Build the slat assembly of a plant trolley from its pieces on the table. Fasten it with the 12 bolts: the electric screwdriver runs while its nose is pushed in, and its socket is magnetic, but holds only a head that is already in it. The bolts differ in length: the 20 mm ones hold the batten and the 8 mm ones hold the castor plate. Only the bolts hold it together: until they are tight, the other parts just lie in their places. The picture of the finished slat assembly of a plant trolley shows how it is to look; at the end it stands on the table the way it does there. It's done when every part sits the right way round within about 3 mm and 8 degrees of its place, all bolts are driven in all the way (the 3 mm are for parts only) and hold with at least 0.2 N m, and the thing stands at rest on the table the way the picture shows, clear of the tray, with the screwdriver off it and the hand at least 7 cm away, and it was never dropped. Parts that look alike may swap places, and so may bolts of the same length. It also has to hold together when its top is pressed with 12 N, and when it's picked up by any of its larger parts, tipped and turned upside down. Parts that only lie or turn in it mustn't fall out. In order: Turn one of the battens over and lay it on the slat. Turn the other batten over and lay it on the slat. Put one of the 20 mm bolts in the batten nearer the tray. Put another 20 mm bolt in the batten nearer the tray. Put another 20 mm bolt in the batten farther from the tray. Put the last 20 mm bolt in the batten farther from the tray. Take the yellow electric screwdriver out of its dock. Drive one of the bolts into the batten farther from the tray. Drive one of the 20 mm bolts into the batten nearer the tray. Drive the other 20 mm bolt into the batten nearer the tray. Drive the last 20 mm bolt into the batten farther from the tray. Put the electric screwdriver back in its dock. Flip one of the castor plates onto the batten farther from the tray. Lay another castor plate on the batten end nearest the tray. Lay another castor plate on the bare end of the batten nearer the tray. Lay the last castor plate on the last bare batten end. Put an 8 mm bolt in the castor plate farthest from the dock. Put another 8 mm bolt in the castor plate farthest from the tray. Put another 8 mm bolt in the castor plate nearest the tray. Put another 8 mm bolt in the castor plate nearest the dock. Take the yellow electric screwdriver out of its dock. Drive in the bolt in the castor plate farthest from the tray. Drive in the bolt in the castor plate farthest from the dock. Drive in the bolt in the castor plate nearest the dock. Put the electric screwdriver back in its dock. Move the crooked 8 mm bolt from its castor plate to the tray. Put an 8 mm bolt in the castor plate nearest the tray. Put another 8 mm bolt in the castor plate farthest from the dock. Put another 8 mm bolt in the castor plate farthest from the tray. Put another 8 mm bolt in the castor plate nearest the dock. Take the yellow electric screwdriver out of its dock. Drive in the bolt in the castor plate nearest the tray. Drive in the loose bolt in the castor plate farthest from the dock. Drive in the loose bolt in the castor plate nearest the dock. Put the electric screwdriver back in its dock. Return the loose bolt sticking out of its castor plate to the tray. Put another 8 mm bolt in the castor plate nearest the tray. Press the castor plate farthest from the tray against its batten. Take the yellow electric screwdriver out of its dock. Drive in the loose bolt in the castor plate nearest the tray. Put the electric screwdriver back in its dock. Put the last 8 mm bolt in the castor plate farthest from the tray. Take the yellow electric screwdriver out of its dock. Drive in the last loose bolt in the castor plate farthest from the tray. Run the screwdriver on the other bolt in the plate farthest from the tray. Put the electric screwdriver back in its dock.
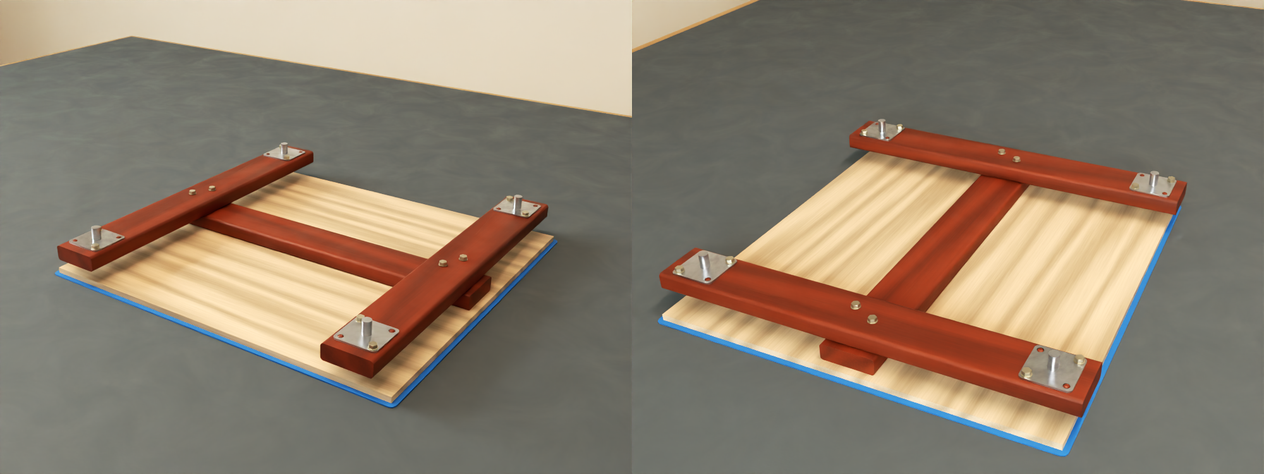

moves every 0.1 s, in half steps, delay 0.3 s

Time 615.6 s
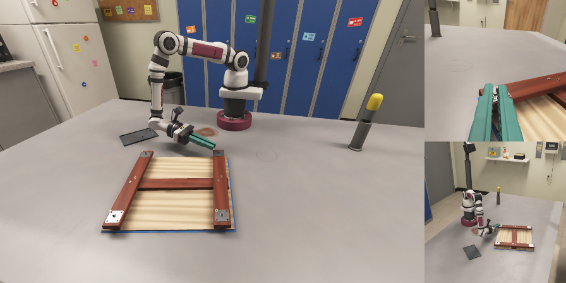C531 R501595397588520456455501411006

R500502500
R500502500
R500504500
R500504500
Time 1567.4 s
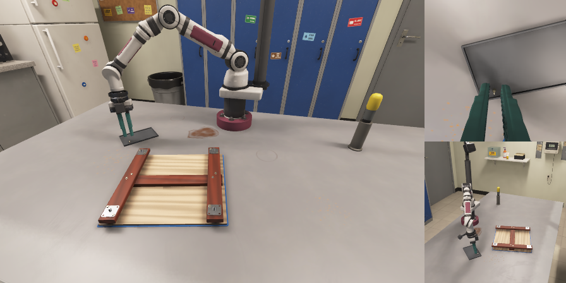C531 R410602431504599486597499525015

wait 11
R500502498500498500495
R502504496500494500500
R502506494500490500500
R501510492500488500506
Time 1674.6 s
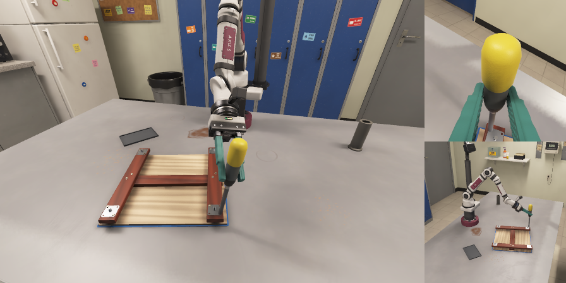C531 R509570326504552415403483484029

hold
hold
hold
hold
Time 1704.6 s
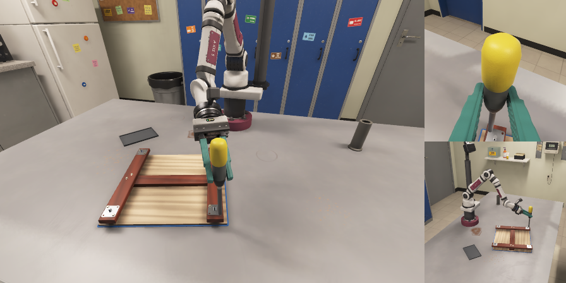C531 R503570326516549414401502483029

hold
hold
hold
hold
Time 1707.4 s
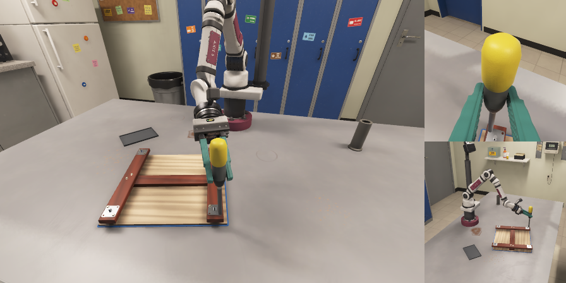C531 R503570326515549414401503484029

hold
hold
hold
hold
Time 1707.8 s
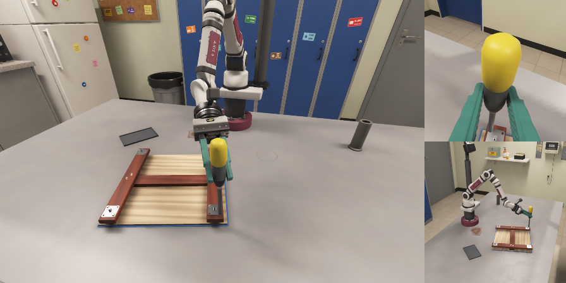C531 R503570326515549414401503484029

hold
hold
hold
hold
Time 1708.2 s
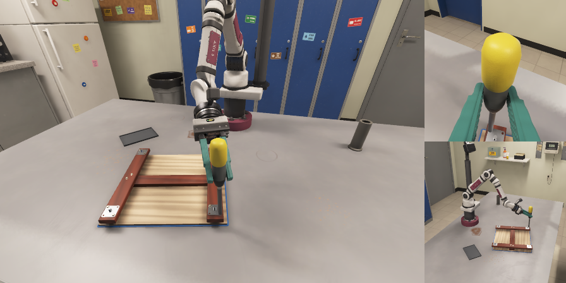C531 R503570326515549414401503484029

hold
hold
hold
hold
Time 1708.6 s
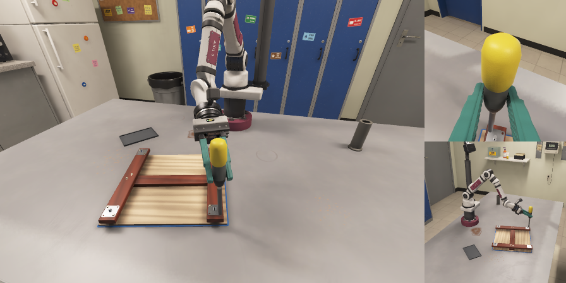C531 R503570326515549414401503484029

hold
hold
hold
hold
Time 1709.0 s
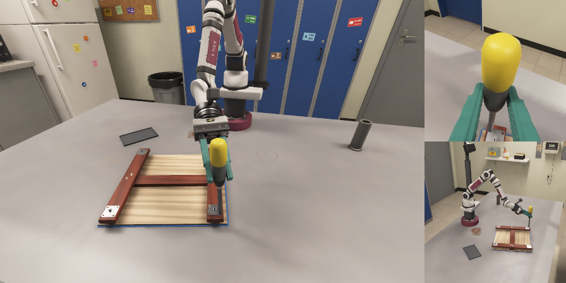C531 R503570326515549414401503484029

hold
hold
hold
hold
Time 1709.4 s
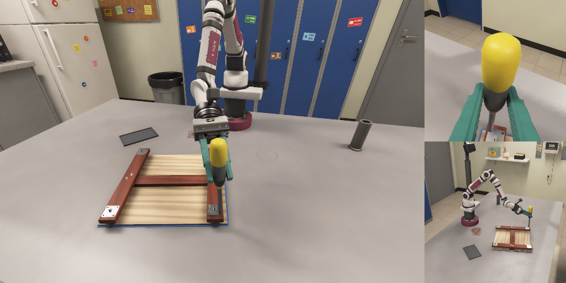C531 R503570326515549414401503484029

hold
hold
hold
hold
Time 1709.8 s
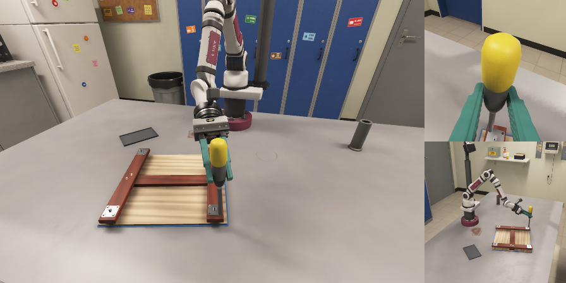C531 R503570326515549414401503484029

hold
hold
hold
hold
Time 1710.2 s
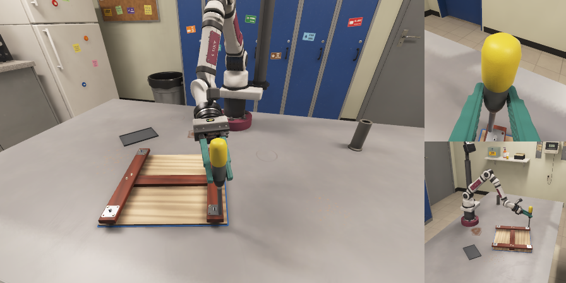C531 R503570326515549414401503484029

hold
hold
R500504502
R500502502
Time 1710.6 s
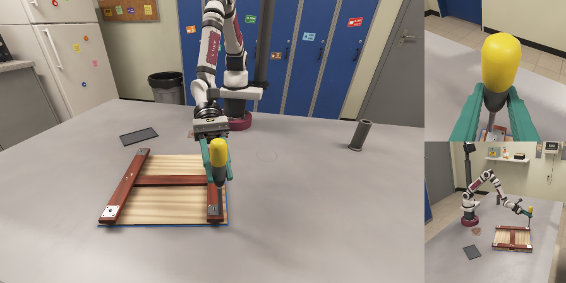C531 R503570326515549414401503484029

R500500502
hold
R500504500
R500506500
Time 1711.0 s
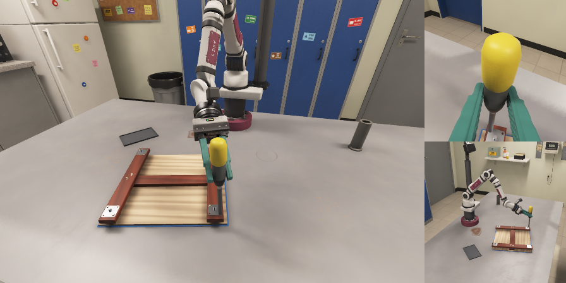C531 R503569326515549414401503484029

R502508500
R502508500
hold
R500508500
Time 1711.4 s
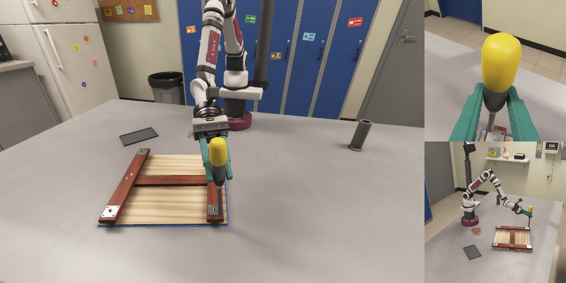C531 R503570326515549414401503484029

hold
hold
hold
hold
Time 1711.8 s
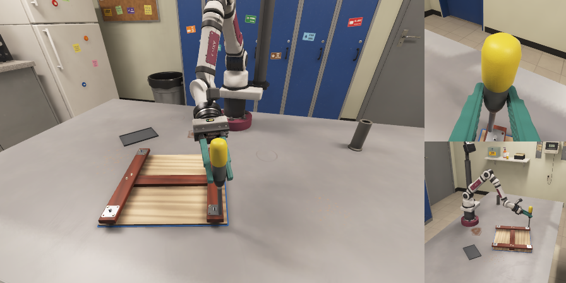C531 R503570326516549414401502483029

hold
hold
hold
hold
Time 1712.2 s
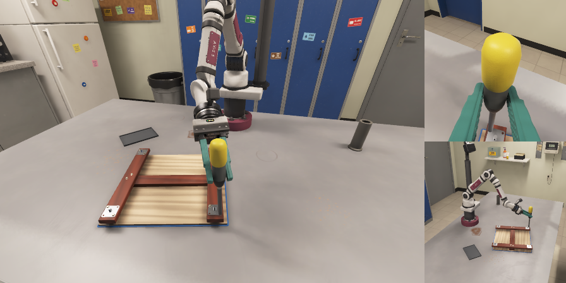C531 R503570326515549414401503484029

hold
hold
hold
hold
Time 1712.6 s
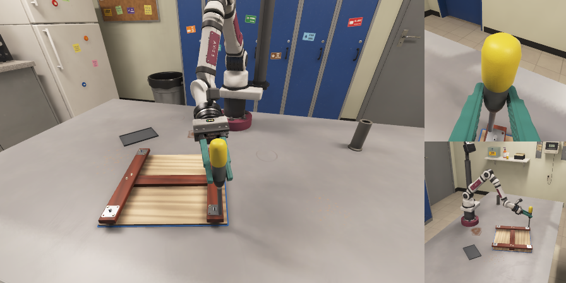C531 R503570326515549414401503484029

hold
hold
hold
hold
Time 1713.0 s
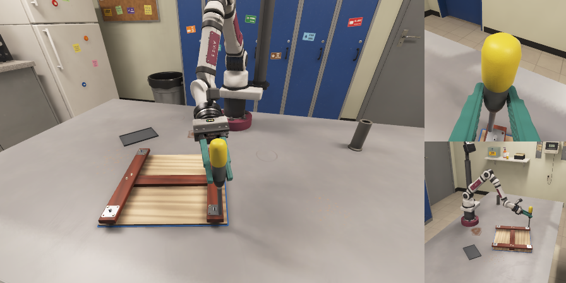C531 R503570326515549414401503484029

hold
hold
hold
hold
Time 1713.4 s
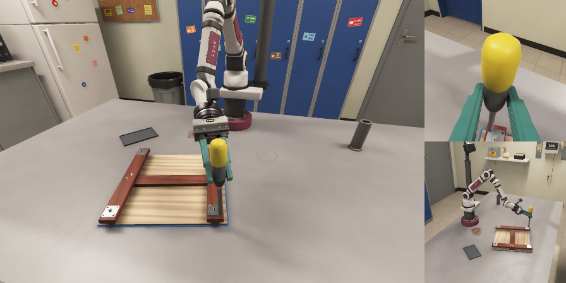C531 R503570326515549414401503484029

hold
hold
hold
hold
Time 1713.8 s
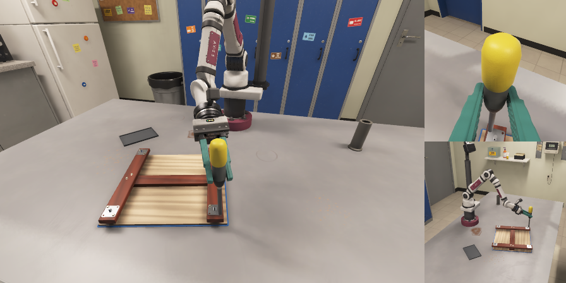C531 R503570326515549414401503484029

hold
hold
hold
R500504500
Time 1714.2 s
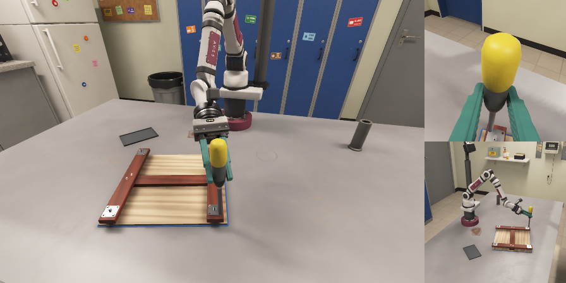C531 R503570326515549414401503484029

R500502500
R500498500
R500498500
R502500500
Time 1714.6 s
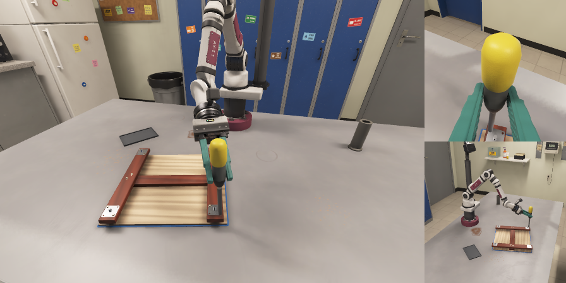C531 R503570326515549414401503484029

R502502500
R502504500
R500508500
R500508500
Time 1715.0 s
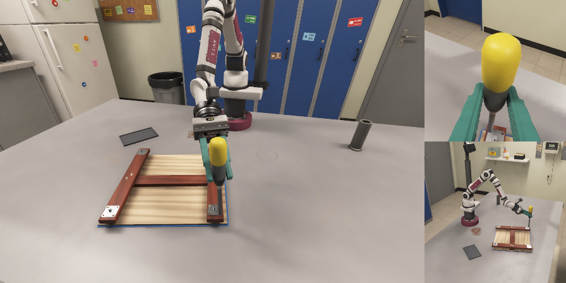C531 R503569326515549414401503484029

R500508500
hold
hold
hold
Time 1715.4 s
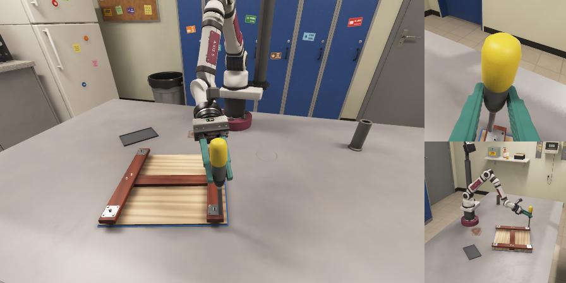C531 R503570326515549414401503484029

hold
hold
hold
hold
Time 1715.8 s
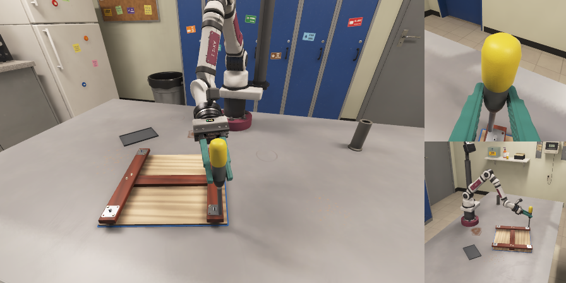C531 R503570326515549414401503484029

hold
hold
hold
hold
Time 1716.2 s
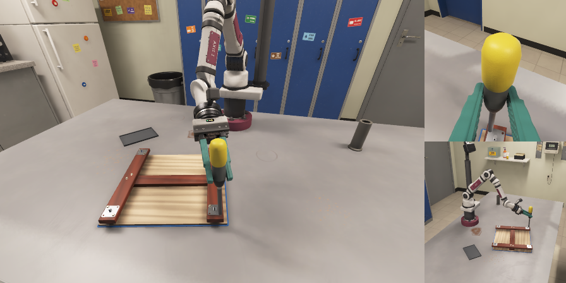C531 R503570326515549414401503484029

hold
hold
hold
hold
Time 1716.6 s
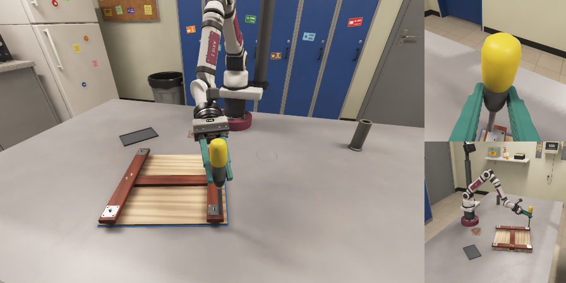C531 R503570326515549414401503484029

hold
hold
hold
hold
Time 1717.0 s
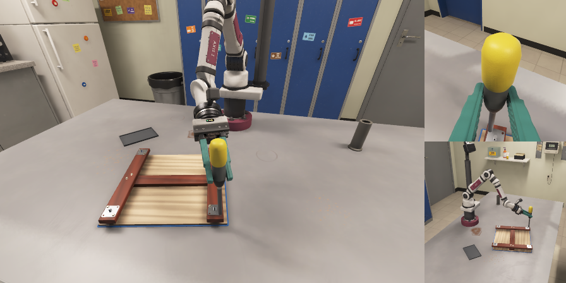C531 R503570326515549414401503484029

hold
hold
hold
hold
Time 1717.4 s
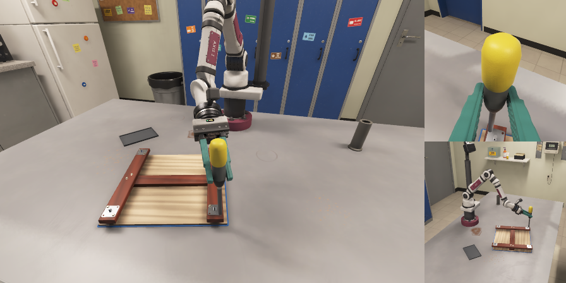C531 R503570326515549414401503484029

hold
hold
hold
hold
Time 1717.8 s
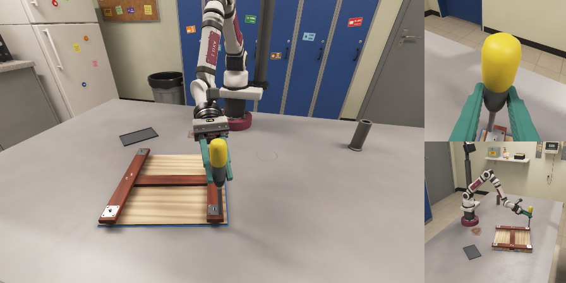C531 R503570326515549414401503484029

hold
hold
hold
hold
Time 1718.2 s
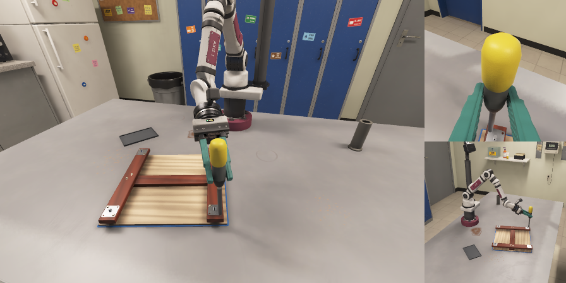C531 R503570326515549414401503484029

hold
hold
hold
hold
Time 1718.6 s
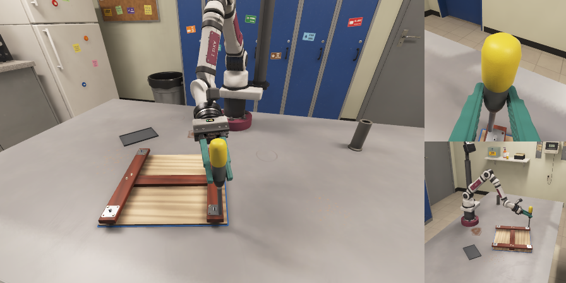C531 R503570326515549414401503484029

hold
hold
hold
hold
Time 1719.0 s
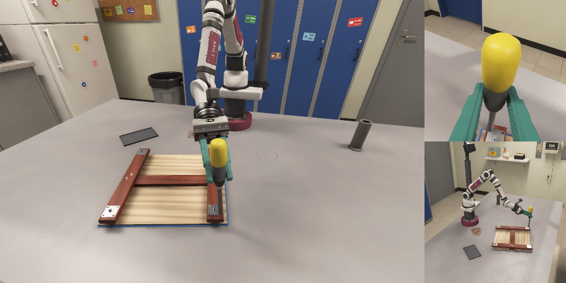C531 R503570326515549414401503484029

hold
hold
hold
hold
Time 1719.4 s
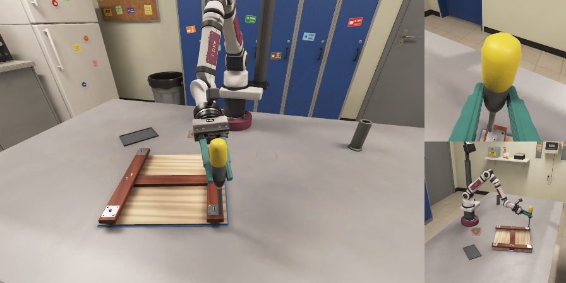C531 R503570326515549414401503484029

hold
hold
hold
hold
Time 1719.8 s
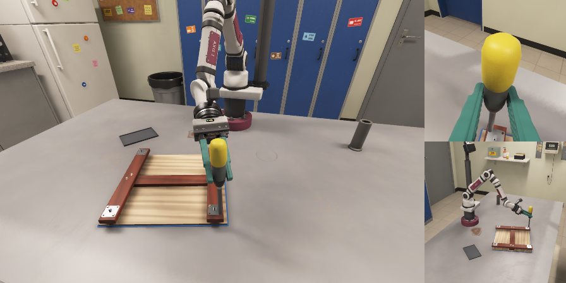C531 R503570326515549414401503484029

hold
hold
hold
hold
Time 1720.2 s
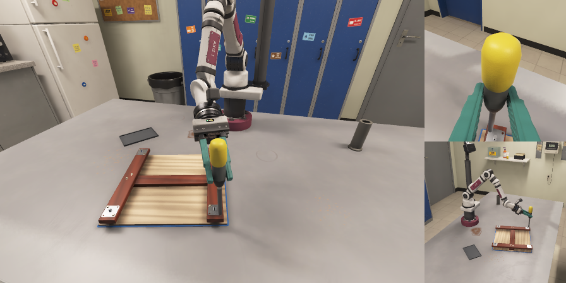C531 R503570326515549414401503484029

hold
hold
hold
R500502500
